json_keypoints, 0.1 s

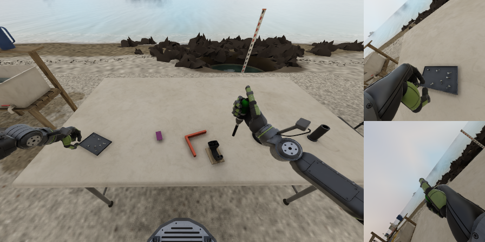R 476 -170 302, 33 93 15, 93 -34 12, 0, tips 66 95 80, 22 45 82, 5 38 74, -11 36 71, -29 47 76. L 464 500 68, 1 -6 -100, -98 -20 0, 3, tips 17 -34 106, 18 -60 108, 7 -44 75, -10 -41 66, -21 -39 60. Base. Head 0 45. Camera 102 1 587, 71 0 -71, 0 -100 0
{"right": {"points": [436.5, -282.5, 284.0, 466.3, -167.0, 300.3, 484.9, -173.9, 302.8], "thumb": [66.0, 94.7, 79.7], "index": [21.7, 45.2, 81.7], "middle": [5.3, 38.1, 74.3], "ring": [-11.0, 35.8, 70.9], "little": [-28.9, 47.1, 75.9]}, "left": {"points": [462.8, 507.3, 188.0, 452.9, 497.6, 68.2, 475.3, 502.1, 68.2], "thumb": [17.4, -34.1, 106.3], "index": [18.0, -60.2, 108.1], "middle": [6.7, -43.8, 74.6], "ring": [-9.7, -40.6, 66.0], "little": [-21.0, -39.0, 59.6]}, "base": [0.0, 0.0, 0.000], "head": [0.001, 0.786]}

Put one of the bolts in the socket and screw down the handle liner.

{"right": {"points": [436.6, -282.8, 284.7, 466.3, -167.2, 300.4, 485.0, -174.0, 302.9], "thumb": [64.0, 95.5, 80.1], "index": [21.7, 45.0, 79.5], "middle": [5.3, 38.2, 72.0], "ring": [-11.0, 35.9, 68.8], "little": [-29.0, 47.6, 75.5]}, "left": {"points": [460.5, 501.6, 179.3, 456.0, 485.6, 59.9, 476.4, 496.1, 60.0], "thumb": [17.5, -34.6, 106.4], "index": [18.1, -60.7, 108.0], "middle": [6.6, -43.4, 74.3], "ring": [-9.7, -40.7, 66.1], "little": [-20.8, -39.0, 59.7]}, "base": [0.0, -0.1, 0.000]}
